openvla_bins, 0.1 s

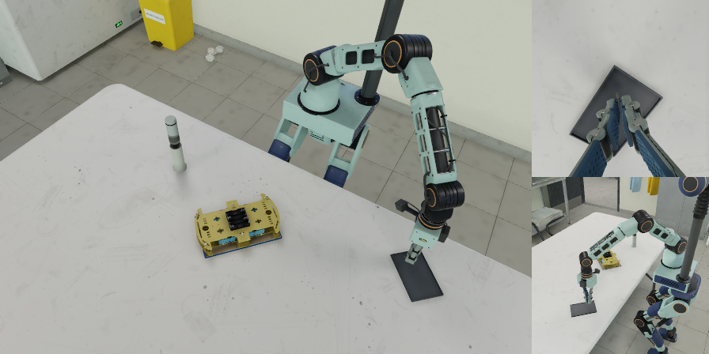R 414 223 1149, 1 65 76, 48 -67 56, 6. Base. Camera 1830, 3 -63 -77

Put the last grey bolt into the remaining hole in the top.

113 123 129 126 134 120 9 128 128 128
